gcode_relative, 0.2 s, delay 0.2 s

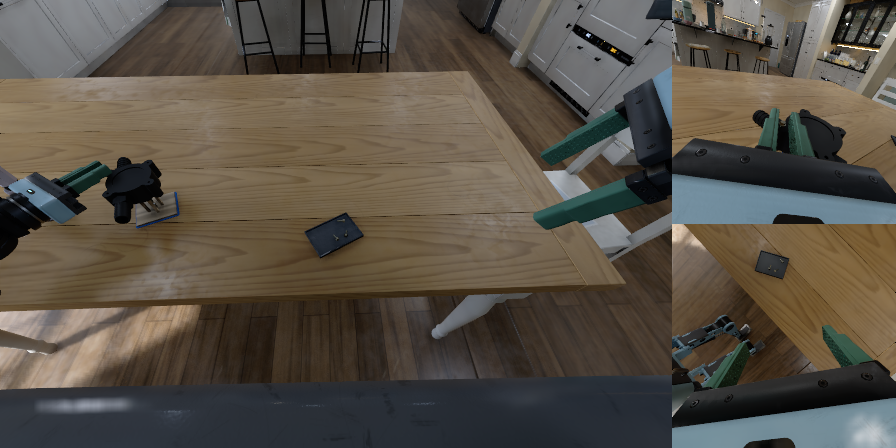R 404 -251 1048, 22 37 -91, 87 -50 0, 102. L 621 491 886, 87 -49 -5, -50 -87 0, 15. Base. Head -1 54. Camera 203 -1 1252, 59 -1 -81, -2 -100 0

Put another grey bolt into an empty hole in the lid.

T2 G91 G1 X0.0 Y0.1 Z4.7
